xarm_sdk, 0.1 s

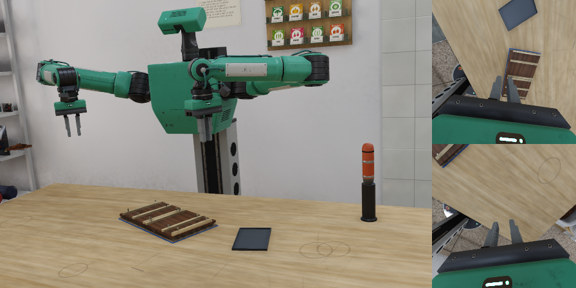R 482 -292 272, -1 0 -100, 70 -71 -1, 24. L 538 290 272, 0 0 -100, 90 -43 0, 13. Base. Camera 1797 937 528, -88 -43 -19, -42 90 -8
right.set_servo_cartesian([481.6, -292.3, 272.0, -179.6, 0.1, 44.6])
right.set_gripper_position(189)
left.set_servo_cartesian([538.2, 290.0, 271.8, -179.9, 0.2, 64.3])
left.set_gripper_position(101)
base.move(0.0, 0.0, 0.0)

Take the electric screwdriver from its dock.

right.set_servo_cartesian([481.5, -294.2, 271.5, -179.6, 0.1, 44.6])
left.set_servo_cartesian([538.0, 288.0, 272.3, -179.9, 0.2, 64.3])
base.move(0.0, 5.9, 0.0)
